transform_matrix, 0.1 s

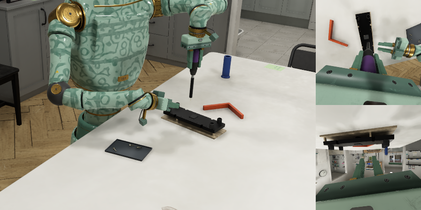R 469 9 98, 1 93 -36, -98 -6 -17, 23. L 500 78 265, -1 0 -100, -21 -98 1, 31. Base. Camera 1615 -1150 851, -66 62 -42, 67 74 5
right matrix: 0.179 -0.984 0.009 0.469 -0.358 -0.056 0.932 0.009 -0.916 -0.170 -0.363 0.098; gripper: 0.023
left matrix: 0.978 -0.210 -0.010 0.500 -0.210 -0.978 -0.004 0.078 -0.009 0.006 -1.000 0.265; gripper: 0.031
base: 0.000 0.000 0.000

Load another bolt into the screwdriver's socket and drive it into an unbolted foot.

right matrix: 0.402 -0.915 0.024 0.483 -0.464 -0.181 0.867 -0.008 -0.789 -0.360 -0.497 0.094; gripper: 0.018
left matrix: 0.978 -0.209 -0.004 0.549 -0.209 -0.978 -0.003 0.103 -0.004 0.004 -1.000 0.259; gripper: 0.000
